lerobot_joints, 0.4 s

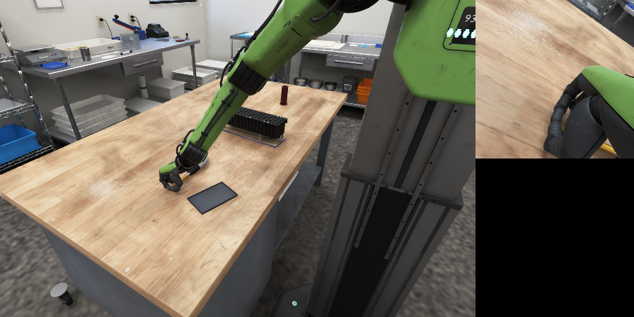R joints -36 44 51 -25 120, 49 -660 0, 5 -4 -100, -9 -100 3, 0, tips 18 39 106, 20 52 108, 7 44 65, -10 42 57. Torso joints 857. Base. Camera 567 -84 606, -73 -42 -54, -50 87 0
{"j1.pos": -35.5, "j2.pos": 44.2, "j3.pos": 50.7, "j4.pos": -24.6, "j5.pos": 120.0, "grip.pos": 0, "thumb_x.pos": 18.4, "thumb_y.pos": 38.7, "thumb_z.pos": 105.9, "index_x.pos": 19.9, "index_y.pos": 51.6, "index_z.pos": 107.8, "middle_x.pos": 6.8, "middle_y.pos": 44.1, "middle_z.pos": 64.9, "ring_x.pos": -10.4, "ring_y.pos": 42.3, "ring_z.pos": 57.2, "t1.pos": 857.4, "forward.pos": 0.0, "left.pos": 0.0, "turn_left.pos": 0.0}

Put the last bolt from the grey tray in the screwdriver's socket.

{"j1.pos": -35.1, "j2.pos": 44.2, "j3.pos": 50.8, "j4.pos": -24.3, "j5.pos": 120.3, "grip.pos": 0, "thumb_x.pos": 17.6, "thumb_y.pos": 42.4, "thumb_z.pos": 104.5, "index_x.pos": 20.2, "index_y.pos": 48.5, "index_z.pos": 105.9, "middle_x.pos": 6.8, "middle_y.pos": 44.2, "middle_z.pos": 65.8, "ring_x.pos": -10.4, "ring_y.pos": 42.4, "ring_z.pos": 57.1, "t1.pos": 857.4, "forward.pos": 0.0, "left.pos": 0.0, "turn_left.pos": 0.0}
